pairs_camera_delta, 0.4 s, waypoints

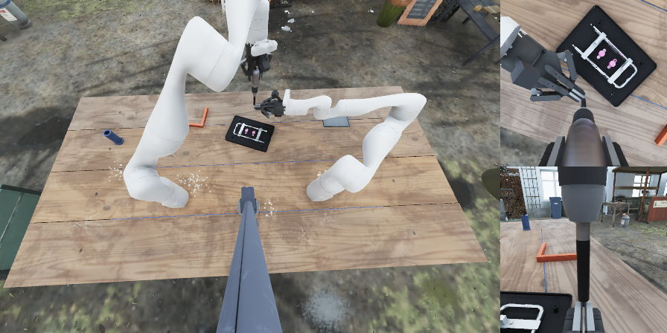R 45 -314 875, -93 -14 34, 26 -90 35, 2. L 21 -387 706, 0 36 93, -91 38 -15, 34. Camera 800, 0 -36 -93

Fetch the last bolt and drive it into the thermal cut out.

R: grip=+15 | L: position x=+0 y=+0 z=+0 grip=-34
